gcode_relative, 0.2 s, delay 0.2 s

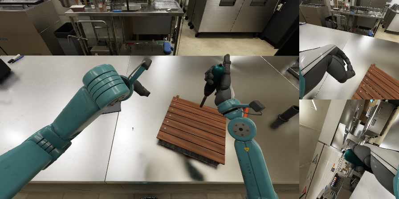R 515 -176 346, 46 80 39, 86 -50 1, 0, tips 66 96 78, 20 29 79, 5 25 65. L 481 16 268, 27 -61 -74, -80 -57 18, 0, tips 18 -37 103, 20 -50 102, 6 -43 72. Base. Head 0 48. Camera 151 0 591, 67 0 -74, 0 -100 0

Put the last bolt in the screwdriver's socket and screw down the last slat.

T2 G91 G1 X4.2 Y1.9 Z-25.1 A6.5 B3.0 C4.1 S2.3
T2 M100 (thumb) 0.1 -1.3 -0.2
